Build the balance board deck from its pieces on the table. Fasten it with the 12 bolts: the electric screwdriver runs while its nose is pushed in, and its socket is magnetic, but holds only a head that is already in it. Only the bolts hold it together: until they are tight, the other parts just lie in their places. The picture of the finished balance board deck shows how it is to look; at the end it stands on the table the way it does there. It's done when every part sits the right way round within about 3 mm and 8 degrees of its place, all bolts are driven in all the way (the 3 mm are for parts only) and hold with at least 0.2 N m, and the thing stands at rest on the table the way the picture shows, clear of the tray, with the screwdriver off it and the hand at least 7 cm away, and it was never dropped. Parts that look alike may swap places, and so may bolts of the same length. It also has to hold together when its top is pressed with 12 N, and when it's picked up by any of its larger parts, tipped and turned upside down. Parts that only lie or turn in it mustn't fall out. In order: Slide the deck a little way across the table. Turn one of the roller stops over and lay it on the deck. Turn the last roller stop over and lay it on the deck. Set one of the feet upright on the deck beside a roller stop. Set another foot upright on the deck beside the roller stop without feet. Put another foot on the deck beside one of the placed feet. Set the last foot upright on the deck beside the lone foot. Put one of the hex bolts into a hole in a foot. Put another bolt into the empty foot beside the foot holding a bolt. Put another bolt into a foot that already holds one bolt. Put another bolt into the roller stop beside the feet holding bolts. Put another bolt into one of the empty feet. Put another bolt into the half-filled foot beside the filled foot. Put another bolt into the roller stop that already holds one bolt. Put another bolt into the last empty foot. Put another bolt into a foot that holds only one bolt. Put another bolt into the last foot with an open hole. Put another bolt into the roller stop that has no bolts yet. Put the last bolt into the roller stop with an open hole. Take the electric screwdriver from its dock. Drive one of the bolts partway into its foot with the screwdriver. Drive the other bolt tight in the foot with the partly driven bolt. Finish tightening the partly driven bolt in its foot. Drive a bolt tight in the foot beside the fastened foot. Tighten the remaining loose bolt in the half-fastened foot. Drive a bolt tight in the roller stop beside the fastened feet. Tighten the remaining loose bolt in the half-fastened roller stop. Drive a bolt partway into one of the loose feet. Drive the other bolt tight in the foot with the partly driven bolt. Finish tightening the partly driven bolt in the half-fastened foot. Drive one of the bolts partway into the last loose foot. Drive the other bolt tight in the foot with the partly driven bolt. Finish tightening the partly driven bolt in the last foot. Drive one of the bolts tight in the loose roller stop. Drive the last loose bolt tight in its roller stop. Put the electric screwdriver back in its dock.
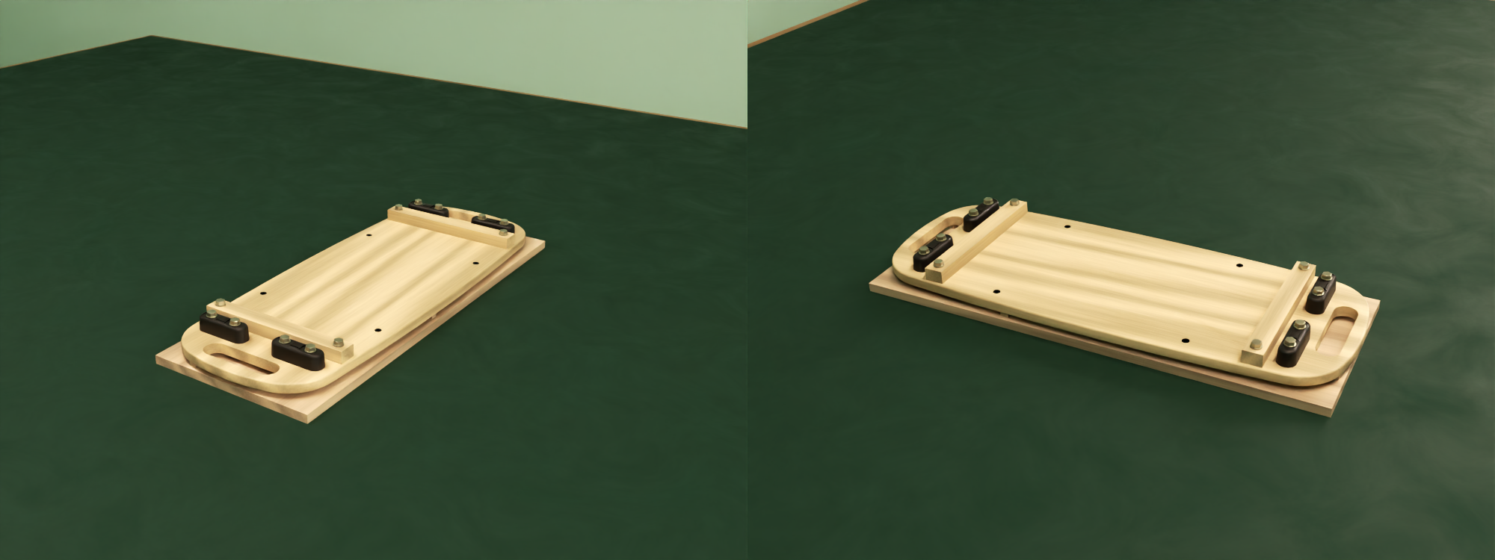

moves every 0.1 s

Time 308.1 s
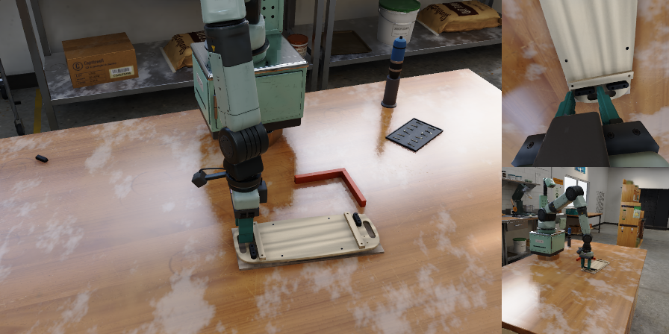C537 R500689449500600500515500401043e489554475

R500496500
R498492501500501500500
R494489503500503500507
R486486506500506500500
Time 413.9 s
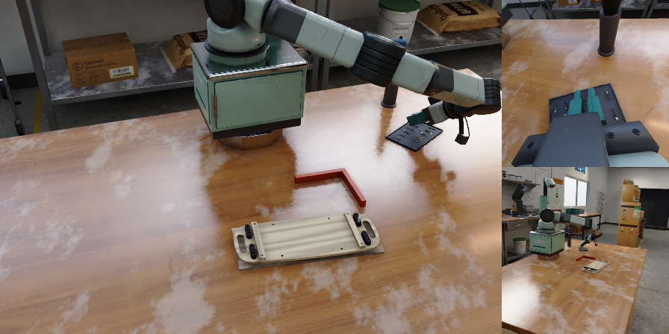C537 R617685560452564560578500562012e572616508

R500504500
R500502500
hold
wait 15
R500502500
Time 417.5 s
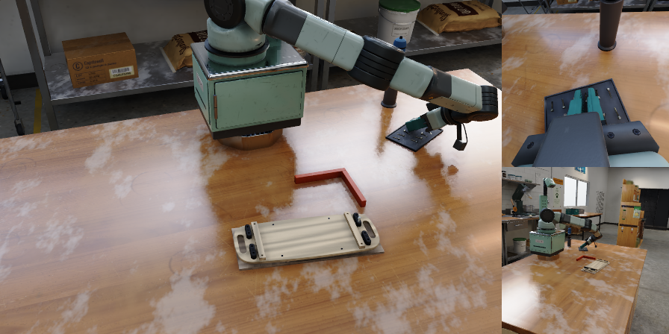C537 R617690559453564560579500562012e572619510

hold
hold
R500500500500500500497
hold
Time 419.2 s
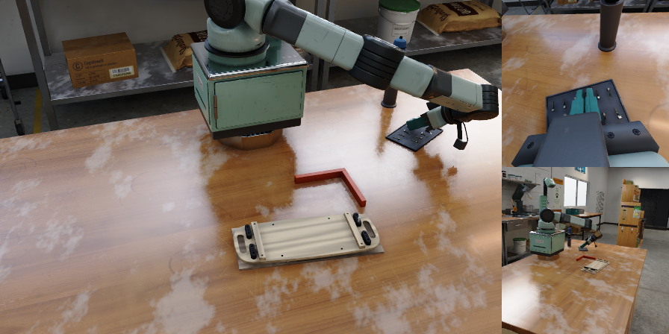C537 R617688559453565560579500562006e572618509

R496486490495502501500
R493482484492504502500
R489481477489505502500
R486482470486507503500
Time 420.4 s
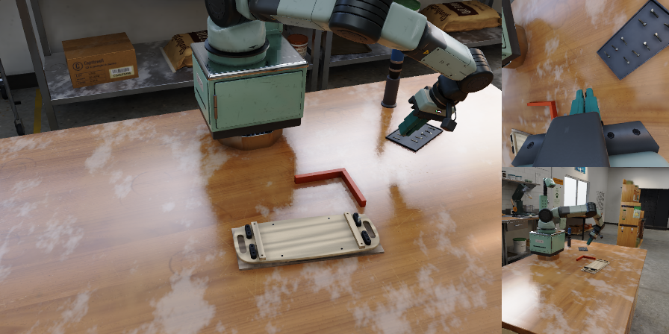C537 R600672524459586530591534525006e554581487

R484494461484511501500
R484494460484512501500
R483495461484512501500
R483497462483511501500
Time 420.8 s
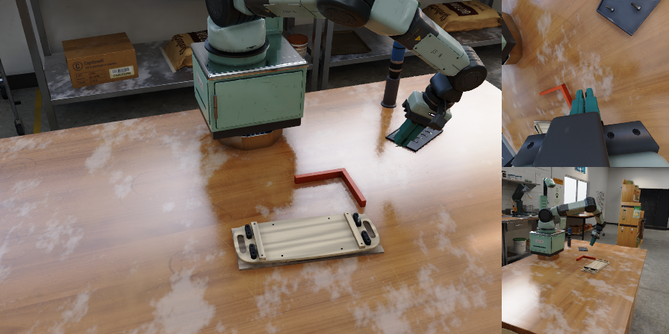C537 R593670506461591515592539498006e548572485

R482499461483511500500
R482501460484512499500
R482502461484513499500
R483503461484513499500e491490499
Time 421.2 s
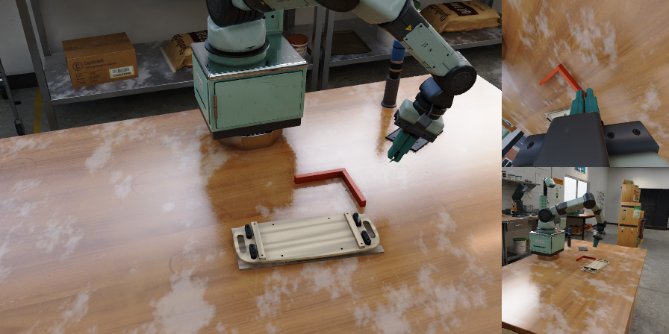C537 R586670492463593502590536476006e543564485

R483504463484512499500
R483504463485512499500
R484503464485513498500
R483505460485513498500
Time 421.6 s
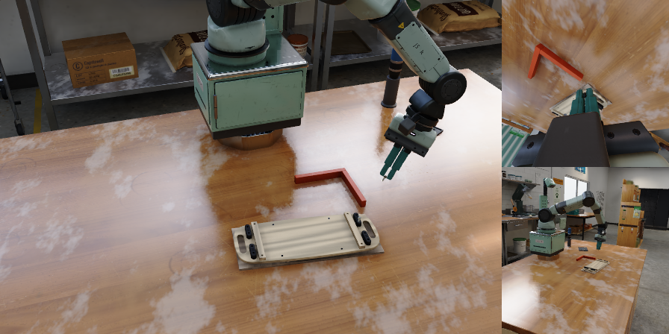C537 R578672475463592486583526450006e541561485

R482506462485513498500
R481508463485513497500
R483510466485513497500e498504497
R484513466486512497500
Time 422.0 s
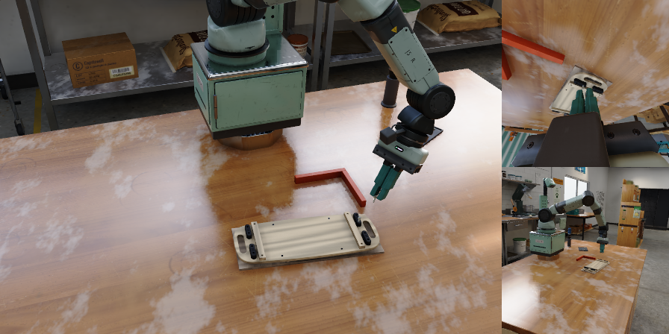C537 R571675460463589474573511432006e539561484

R486515469488511498500
R490513476491508498500
R494512485494505499500
R497509491497503499500
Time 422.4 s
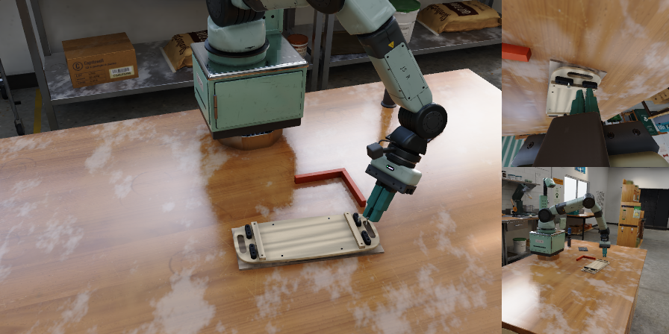C537 R566680449461586467564499423006e540565483

R499507496
R500504498499500500500
hold
hold
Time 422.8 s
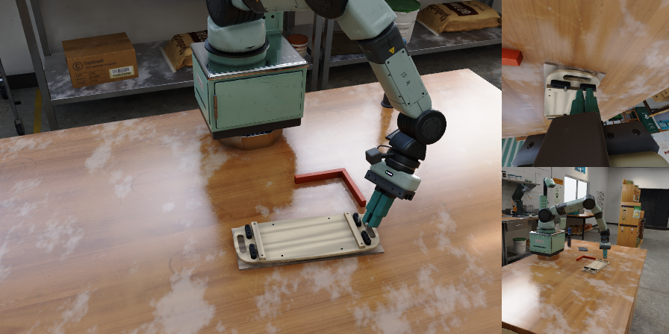C537 R566682448461586466563498422006e541567482

hold
R500500500
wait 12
R500502500
R499505500500501499500
R499507500
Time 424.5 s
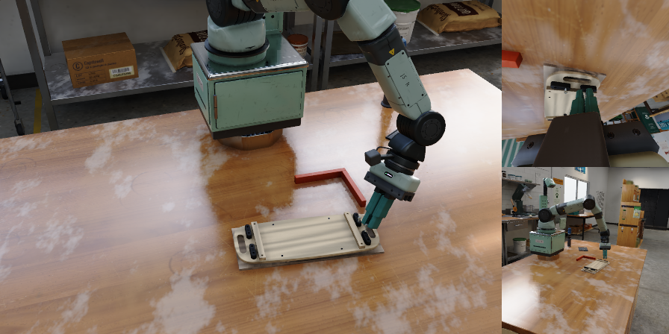C537 R566684448462586466562497422006e541568482

hold
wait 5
R500501500
R500502500
R500503500
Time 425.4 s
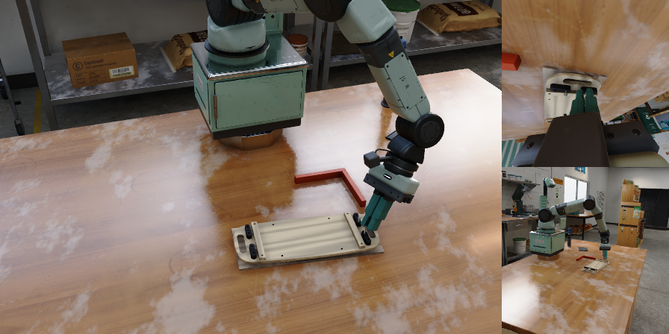C537 R566685448462586466562497422006e541568482

hold
hold
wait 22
R499500501
R499499501
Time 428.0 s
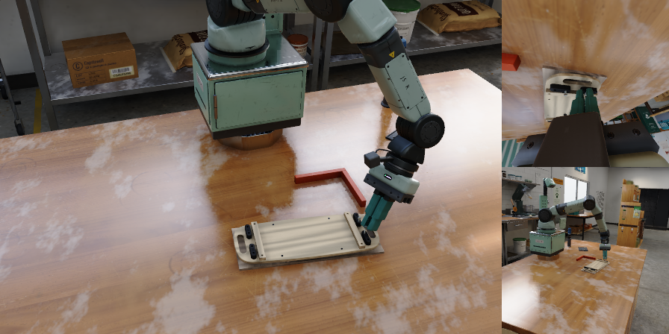C537 R566685448462586466562497422006e542568482

hold
hold
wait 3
R501499500
hold
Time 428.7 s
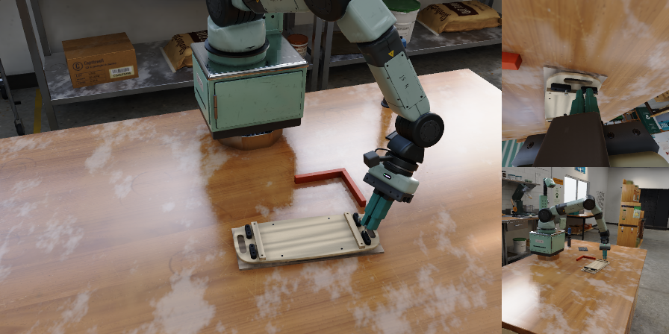C537 R565684448462586466562497422006e541568482

R501499500
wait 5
R500501500
R500502500
R500502500
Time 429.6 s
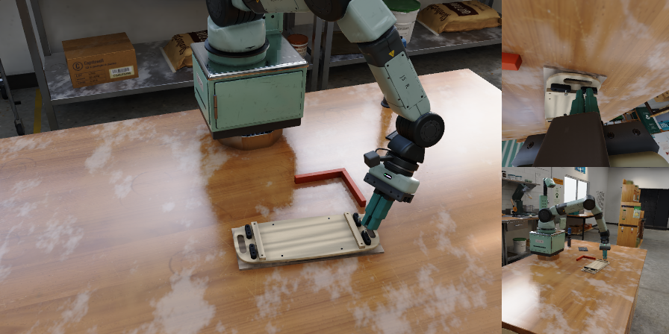C537 R566684448462586466562497422006e541568482

R500502500
R500502500
R500502500
R500502500
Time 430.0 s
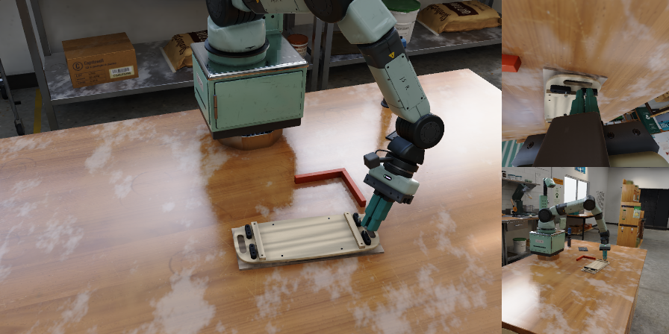C537 R566685448462586466562497422006e542569482

R500502500
R500502500
R500502500
R500502500
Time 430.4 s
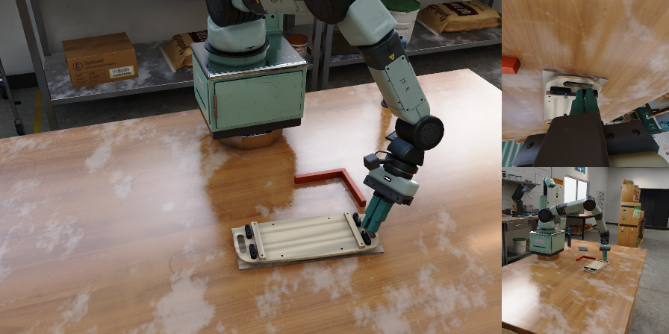C537 R566686448462586466562497422006e542569482

R500502500
R500502500
R500502500
R500502500
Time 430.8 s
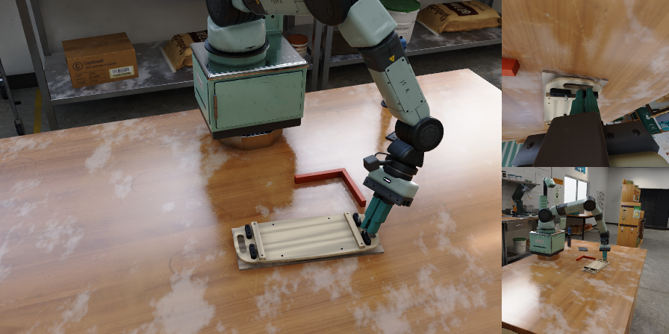C537 R566687448462586466562497422006e542570482

R500502500
R500502500
hold
R499502500
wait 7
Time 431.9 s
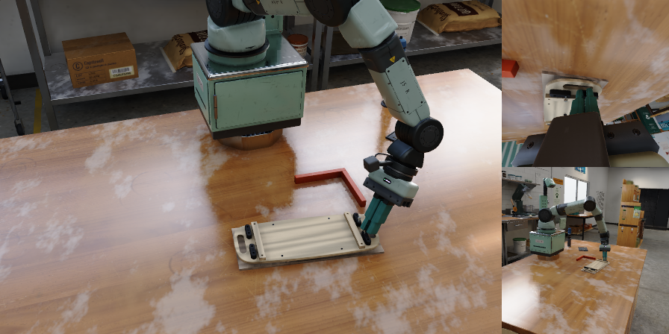C537 R566687448462586466562497422006e542570482

Re530490526
hold
hold
R500500500
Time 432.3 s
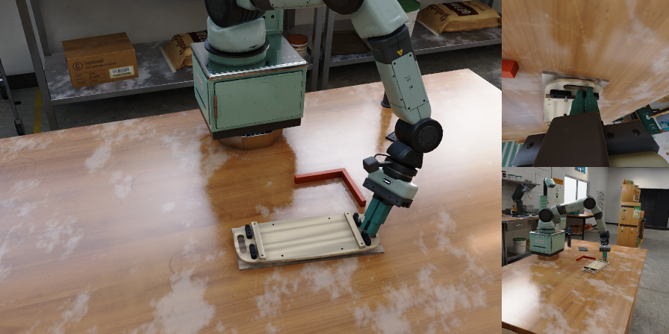C537 R566688448462586466562497422006e550568488

hold
hold
hold
hold
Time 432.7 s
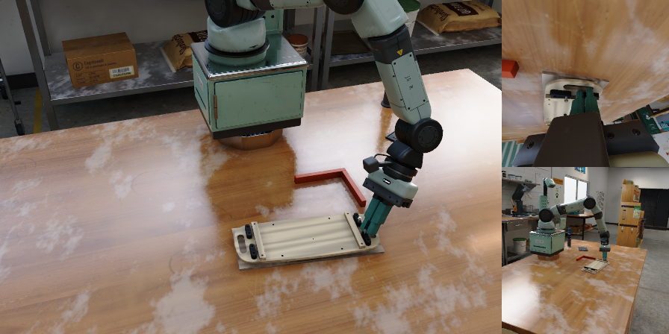C537 R566688448462586466562497422006e550568488

hold
hold
hold
R501500501
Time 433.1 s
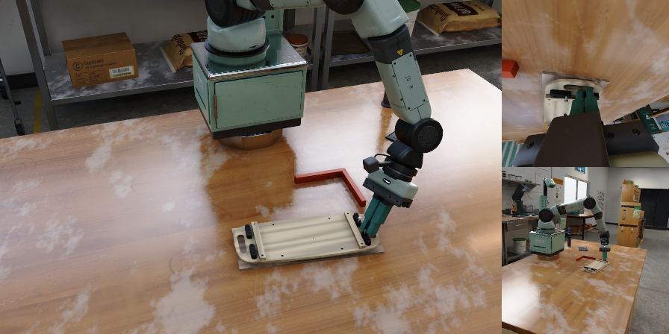C537 R566688448462586466562497422006e550568488

hold
hold
hold
hold
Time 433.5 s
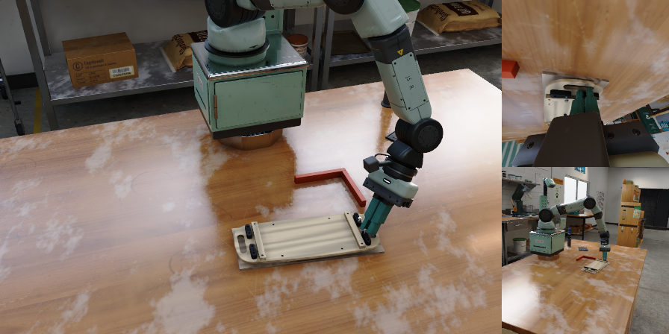C537 R566688448462586466562497422006e550568489

hold
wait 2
R500500500500500500511
hold
hold
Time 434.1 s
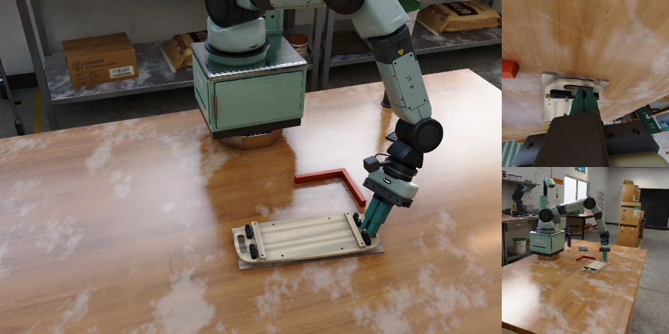C537 R566688448461586466562497422006e550568489

hold
hold
hold
hold
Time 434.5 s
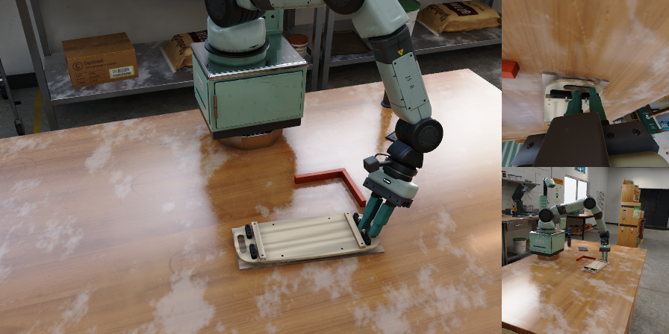C537 R566688448461586466562497422017e550568489

hold
hold
hold
hold
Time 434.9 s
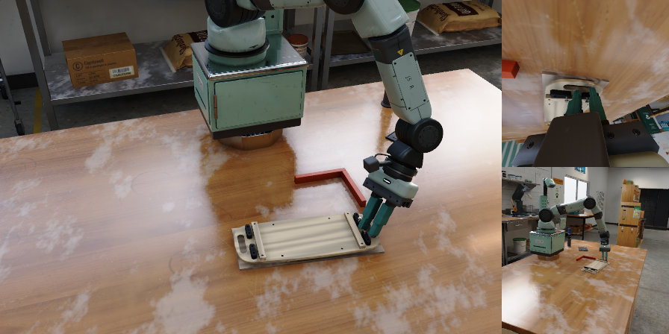C537 R566688448461586466562497422017e550568489

hold
hold
hold
hold
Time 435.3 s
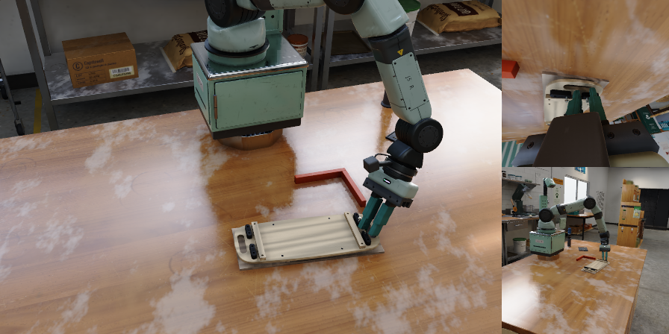C537 R566688448461586466562497422017e550568489

hold
hold
hold
hold
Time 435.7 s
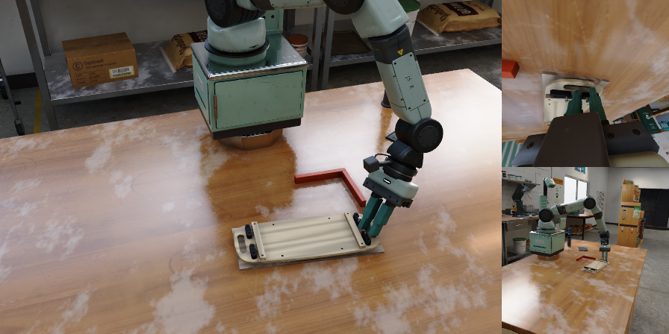C537 R566688448461586466562497422017e550568489

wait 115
R500498501
R502495502501499500500
R504491504502499501500
R507488506503498502495
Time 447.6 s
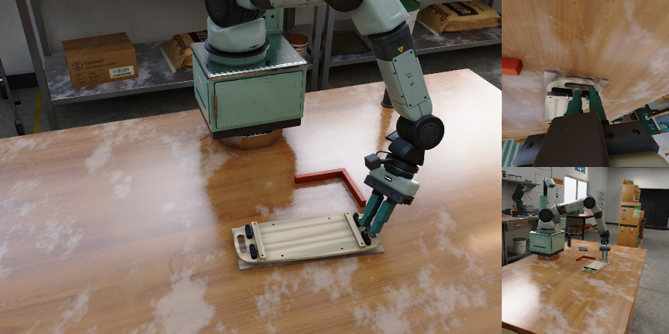C537 R566686449462586467563498422017e550566489

R512484512506495504500
R517483518508493505500
R523483524511492506500
R528485529513490507500
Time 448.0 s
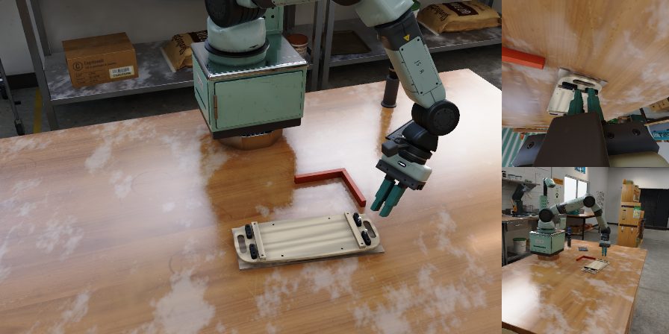C537 R572680455459587471568508427012e550564491

R528487531515490507500
R528488532515490507500
R528489532516489506500
R528491533516489505500
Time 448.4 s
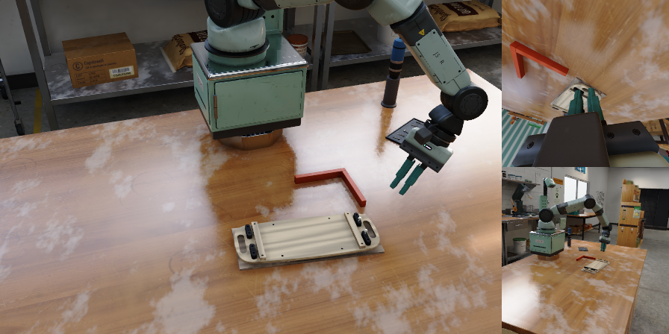C537 R585674469454587485577531444012e554567493

R527492533516490504500
R527494533516490503500
R526495534517489502500
R524496533517490501500
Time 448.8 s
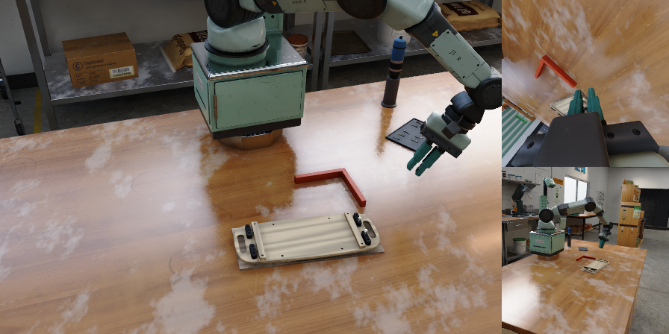C537 R596671483451587498582545466012e559573495

R522497534517490501500
R521497536517490501500
R520498536517490500500
R519499537517490499500
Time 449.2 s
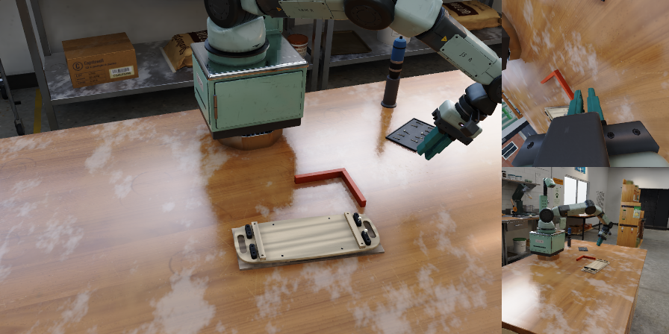C537 R605669497450586512585551489012e564579498

R516500538517490499500
R515500539517490498500
R514501539517490497500
R513503540517490497500e508519506
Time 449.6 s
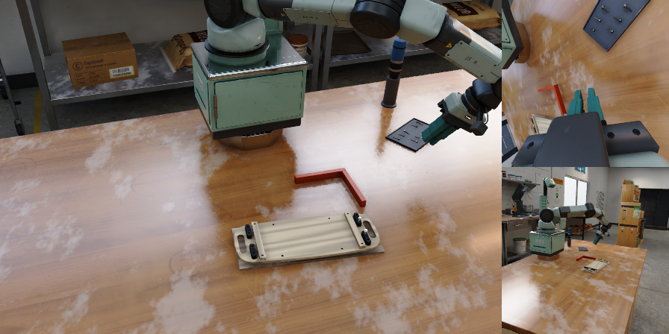C537 R612669512449583525586549514012e568585501

R511505540517490497500
R510508541517491496500
R509510541517491496500
R509511541517491495500
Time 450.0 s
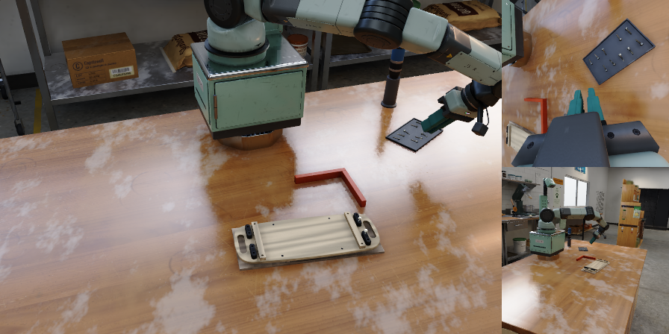C537 R616672529449578537585538536012e571593505

R508511542517491495500
R507510542516491494500
R506511543516491494500
R505512543516492494500
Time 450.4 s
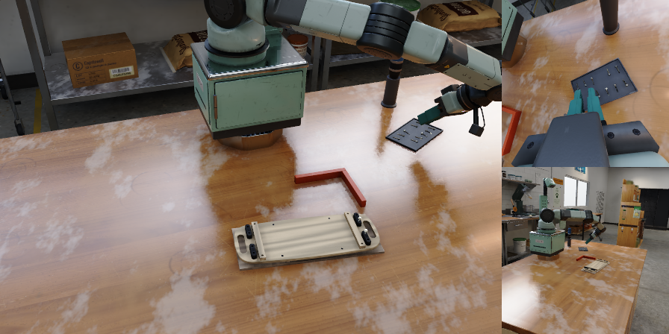C537 R619676544450573546582523553012e574602510

R504514540515493495500
R503516534513493495500
R502516526510495496500
R501513519507497497500
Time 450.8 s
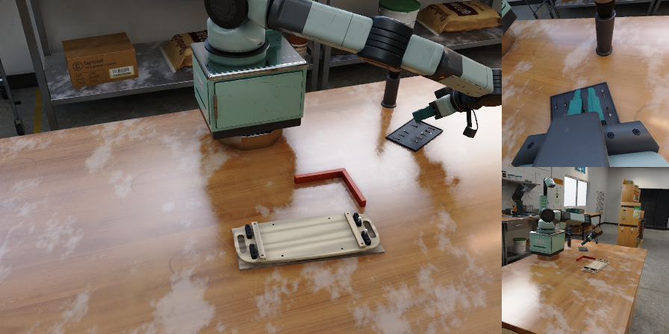C537 R620682561449566556576504565012e577611516

R501510511504499498500
R501507505502499499500
R501504502
R501502500
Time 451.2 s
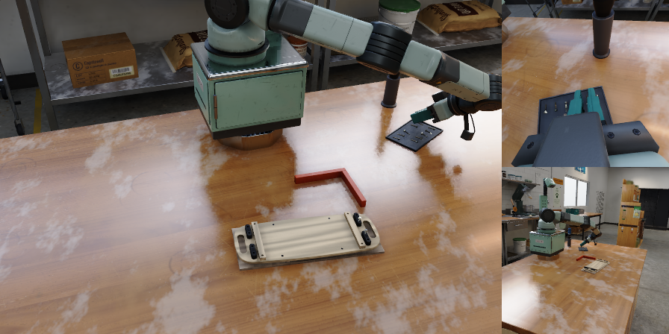C537 R621686564449564557575500566012e578614518

hold
hold
hold
hold
R500500500
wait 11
R500501500
R499504500
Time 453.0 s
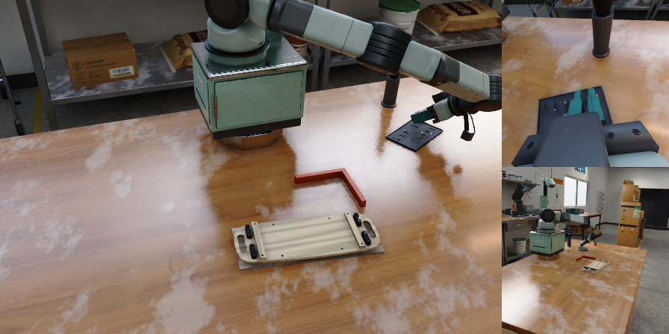C537 R621686564449564557575500566012e578614519

R499507499
R500507499
R501505499
R501504500
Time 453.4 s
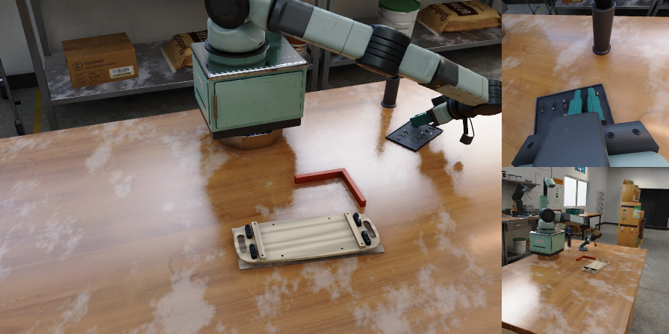C537 R621689563449564557575500566012e578616520

R500504500
R500503500
R500502500
hold
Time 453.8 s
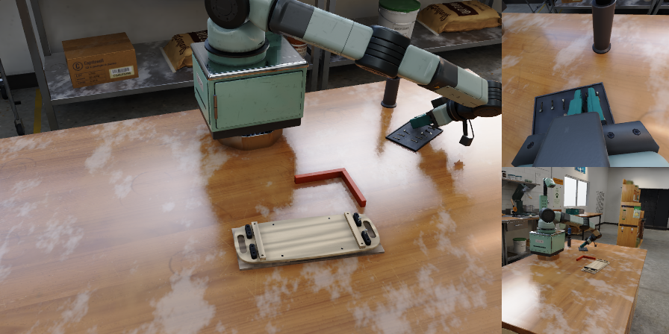C537 R621690563449564557575500566012e578617520

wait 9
R500500500500500500496
hold
hold
R500500500500500500497
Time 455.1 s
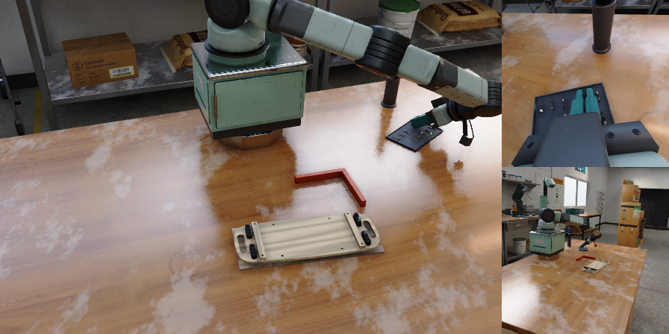C537 R621690563449564557575500566007e578617520

hold
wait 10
R500498500
R500495499
R498491497499501500500
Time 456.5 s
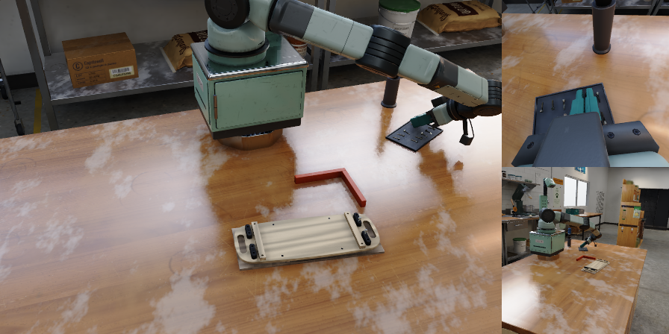C537 R621689563449564557575500566006e578616520

R496488494498503499500
R494484489496505497500
R492481484495508496500e482470460
R487481476493511495500
